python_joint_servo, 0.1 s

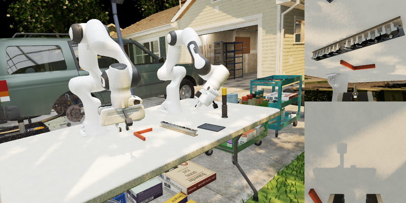R joints -5 13 -3 128 2 47 5, 570 -432 160, -13 4 -99, -26 -97 0, 24. L joints 17 22 0 119 42 63 45, 537 110 153, -38 -51 -77, 82 -57 -3, 6. Camera 1389 -882 447, -78 60 -19, 62 78 -8
right.servo_j([-0.086, 0.225, -0.056, 2.237, 0.042, 0.821, 0.085])
right.gripper.move(0.024)
left.servo_j([0.295, 0.379, 0.007, 2.072, 0.741, 1.097, 0.782])
left.gripper.move(0.006)

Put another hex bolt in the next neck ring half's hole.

left.servo_j([0.224, 0.433, 0.061, 2.099, 0.996, 1.143, 0.693])
left.gripper.move(0.004)
